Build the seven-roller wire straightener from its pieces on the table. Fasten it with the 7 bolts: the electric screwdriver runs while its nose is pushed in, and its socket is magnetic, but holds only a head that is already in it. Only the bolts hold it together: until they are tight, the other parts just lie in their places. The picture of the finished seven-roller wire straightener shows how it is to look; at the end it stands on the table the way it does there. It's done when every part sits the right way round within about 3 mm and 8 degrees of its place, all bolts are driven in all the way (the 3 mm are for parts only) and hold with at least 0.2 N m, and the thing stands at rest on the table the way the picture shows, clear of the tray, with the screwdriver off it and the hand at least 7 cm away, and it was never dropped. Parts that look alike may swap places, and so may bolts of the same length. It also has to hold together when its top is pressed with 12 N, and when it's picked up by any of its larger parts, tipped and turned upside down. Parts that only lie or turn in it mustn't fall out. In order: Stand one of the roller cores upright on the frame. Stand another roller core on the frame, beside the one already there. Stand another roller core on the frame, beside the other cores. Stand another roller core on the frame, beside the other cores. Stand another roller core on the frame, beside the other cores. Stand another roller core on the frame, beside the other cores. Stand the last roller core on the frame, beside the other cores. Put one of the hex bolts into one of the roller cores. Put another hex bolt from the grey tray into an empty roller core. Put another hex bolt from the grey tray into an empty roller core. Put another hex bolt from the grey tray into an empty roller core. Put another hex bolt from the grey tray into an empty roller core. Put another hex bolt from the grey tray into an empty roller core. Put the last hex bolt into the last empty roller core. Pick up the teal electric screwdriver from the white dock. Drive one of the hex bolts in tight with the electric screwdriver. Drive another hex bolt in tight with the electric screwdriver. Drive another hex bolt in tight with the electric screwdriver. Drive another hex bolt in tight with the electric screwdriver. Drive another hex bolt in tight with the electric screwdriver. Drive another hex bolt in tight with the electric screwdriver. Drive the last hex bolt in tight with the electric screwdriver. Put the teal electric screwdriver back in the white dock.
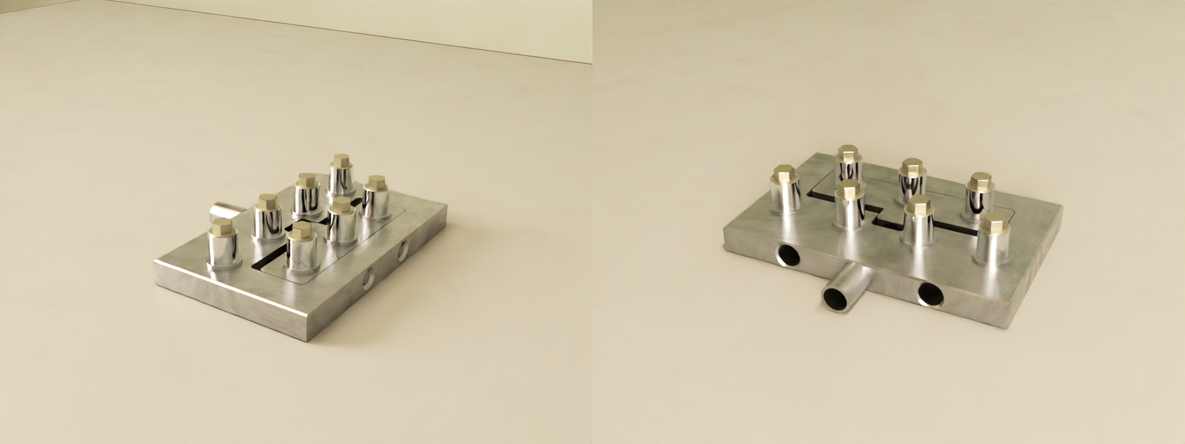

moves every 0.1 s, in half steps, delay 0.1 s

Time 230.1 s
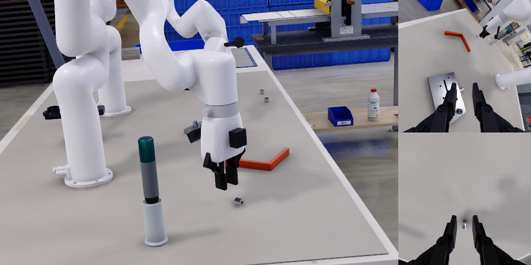C518 R506640579501600500571499571028e435514621 L509612720503550413430439463028e428513790

R516534487
R509532491
R505524497500500500472
R503510496
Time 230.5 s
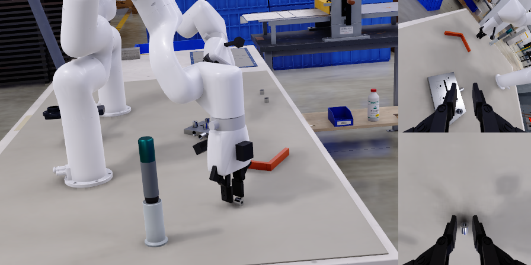C518 R508647577500600500571500571028e443517619 L509612719503550413430439463028e428513790

hold
R499500498
hold
hold
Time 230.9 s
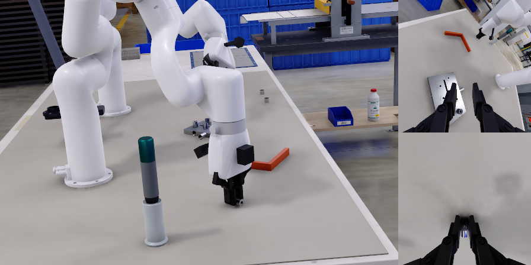C518 R509648576500600500571499571016e444517618 L509612720503550413430439463028e428513790

hold
hold
hold
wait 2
Re494500489
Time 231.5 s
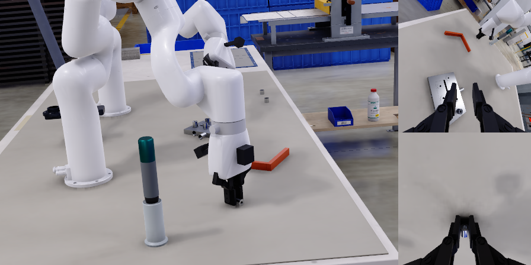C518 R509648576501600500571499571015e444517618 L509612720503550413430439463028e428513790

hold
hold
hold
R501500502
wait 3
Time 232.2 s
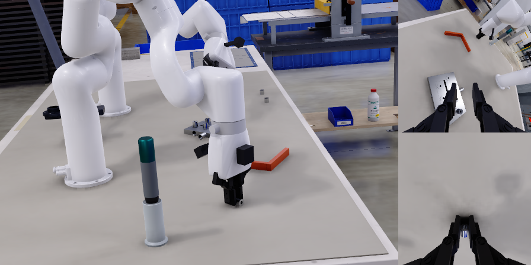C518 R509648576500600500571500571015e444517617 L509612719503550413430439463028e428513790

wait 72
R500496500 L504500498
R500484500 L507498492
R499464503500504500500 L514494483
R500442509502510499500 L523492471
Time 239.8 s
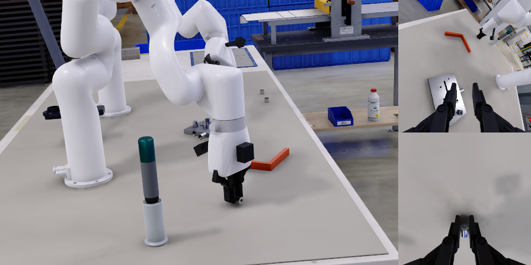C518 R509646576501600500571499570015e443517617 L510611718503550413430439463028e429513790

R503424521504520500500 L532494462
R504410537505536502500 L529498452
R504406550506550503500 L524504453
R505404559509560504500 L514506463500500500500
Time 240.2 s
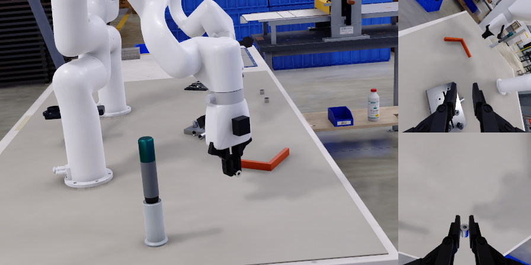C518 R509627583501600503586497551015e428512624 L516611709502550413430439463028e435515786

R505408563510564506500 L506508478
R505414568510566506500
R504422566511564508500
R502424567511566508500
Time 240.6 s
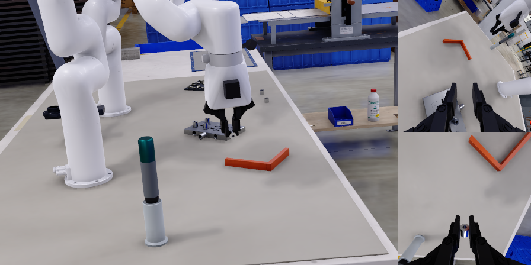C518 R510611595501600509599498511015e419511628 L517612706502550413430439463028e437516785

R505424568509566509500 L500500500
R505426568510564510500
R509422570510566510500
R507426567509566513500
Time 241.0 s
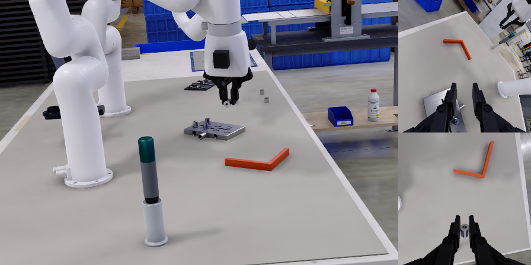C518 R511593611501599516591505459015e410511632 L517612706502550413430439463028e437516785

R505436568510566515500
R505448568510564515500
R505458568509564516500
R506470570509564516500
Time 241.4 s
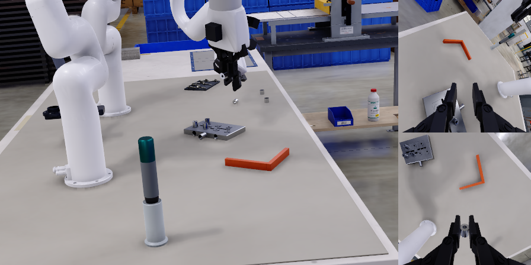C518 R512582625500598522561517423015e408511634 L517612706502550413430439463028e437516785

R507480567509564516500
R504494566510564518500
R504506566510564518500
R504518566509562520500
